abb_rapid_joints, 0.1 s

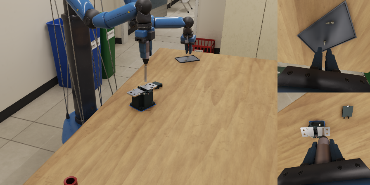R joints -17 40 74 0 -109 5, 637 -41 254, 6 2 -100, -22 98 0, 35. L joints 46 14 77 -14 -86 70, 364 585 48, -10 24 -97, -90 -43 -1, 14. Torso joints 736. Base. Camera 1642 -910 737, -69 56 -46, 64 77 -2
T_ROB_R: MoveAbsJ [-17.4,39.9,73.6,0.1,-109.2,4.5], vmax, fine, tool0;
T_ROB_R: g_MoveTo 34.8;
T_ROB_L: MoveAbsJ [45.7,13.7,77.2,-13.8,-85.5,70.3], vmax, fine, tool0;
T_ROB_L: g_MoveTo 14.2;
Set_torso [735.8];
Set_base [0.0,0.0,0.0];

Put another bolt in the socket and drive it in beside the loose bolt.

T_ROB_R: MoveAbsJ [-17.4,39.8,73.8,0.1,-109.3,4.6], vmax, fine, tool0;
T_ROB_R: g_MoveTo 26.4;
T_ROB_L: MoveAbsJ [45.8,13.8,76.8,-13.8,-85.3,70.5], vmax, fine, tool0;
Set_base [0.0,0.1,0.0];
